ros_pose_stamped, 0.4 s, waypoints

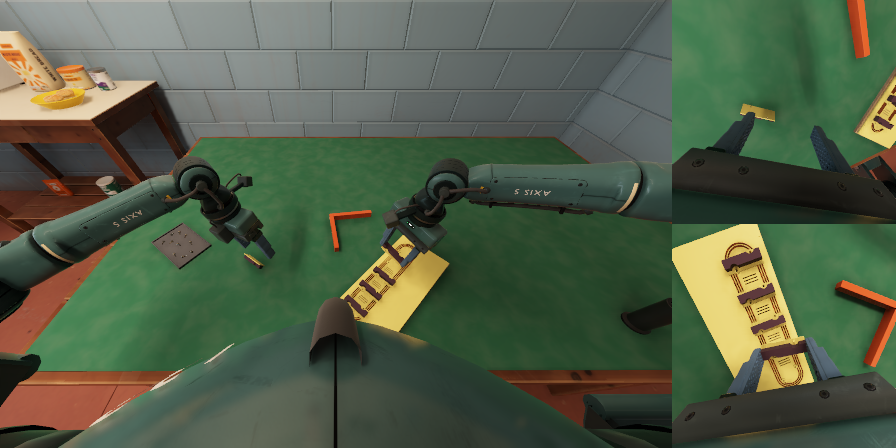R 416 -140 82, 0 23 -97, 78 60 14, 58. L 427 190 81, 0 -24 -97, -50 -84 21, 78. Base. Head 0 48. Camera 108 0 517, 67 0 -74, 0 -100 0
right_pose: {position: {x: 0.4163, y: -0.1405, z: 0.0816}, orientation: {x: -0.432, y: -0.894, z: -0.105, w: 0.051}}
right_gripper: {position: 0.0581}
left_pose: {position: {x: 0.4266, y: 0.1896, z: 0.0815}, orientation: {x: 0.959, y: -0.256, z: 0.031, w: 0.118}}
left_gripper: {position: 0.0783}
base: {forward: 0.0000, left: 0.0000, turn_left: 0.000}
head: {pan: -0.001, tilt: 0.836}

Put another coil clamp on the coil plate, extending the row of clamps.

right_pose: {position: {x: 0.4217, y: -0.1548, z: 0.0549}, orientation: {x: -0.383, y: -0.924, z: -0.002, w: 0.001}}
right_gripper: {position: 0.0482}
left_pose: {position: {x: 0.4338, y: 0.2168, z: 0.0542}, orientation: {x: 0.952, y: -0.306, z: 0.001, w: 0.005}}
base: {forward: 0.0000, left: -0.0001, turn_left: 0.000}
head: {pan: -0.004, tilt: 0.835}
